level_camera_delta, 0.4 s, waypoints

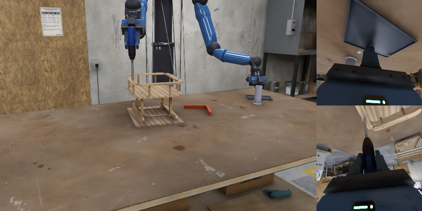R -115 56 1200, 1 78 -63, 100 0 2, 36. L 626 387 1627, 6 91 -42, 99 0 13, 2. Base. Camera 406, 0 26 96, 100 0 0

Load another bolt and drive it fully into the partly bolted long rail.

R500501500501500500464 L501501500500500500498 B500500500
